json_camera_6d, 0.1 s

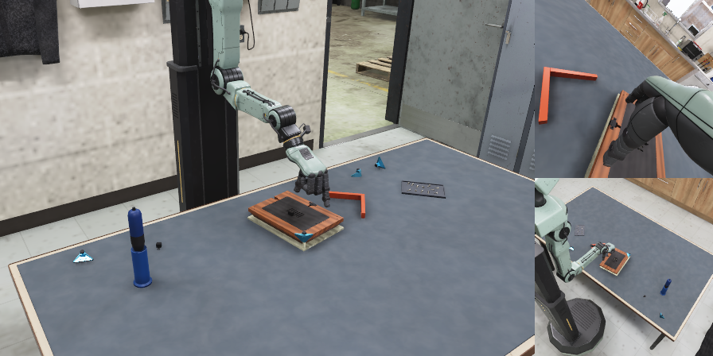R 142 55 1617, 1 91 42, 64 32 -70, 80, tips 19 -13 148, 20 121 150, 8 52 89, -13 49 80. Base. Camera 836, 1 -90 -44
{"arm": {"position": [0.142, 0.055, 1.617], "rotation": [0.771, -0.274, 0.575, 0.637, 0.321, -0.701], "gripper": 0.080, "thumb": [0.019, -0.013, 0.148], "index": [0.020, 0.121, 0.150], "middle": [0.008, 0.052, 0.089], "ring": [-0.013, 0.049, 0.080]}, "base": [0.000, 0.000, 0.000]}

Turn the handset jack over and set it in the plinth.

{"arm": {"position": [0.142, 0.051, 1.615], "rotation": [0.771, -0.274, 0.575, 0.637, 0.321, -0.701], "gripper": 0.080, "thumb": [0.019, -0.013, 0.148], "index": [0.020, 0.126, 0.148], "middle": [0.008, 0.052, 0.089], "ring": [-0.013, 0.049, 0.080]}, "base": [0.000, 0.000, 0.000]}
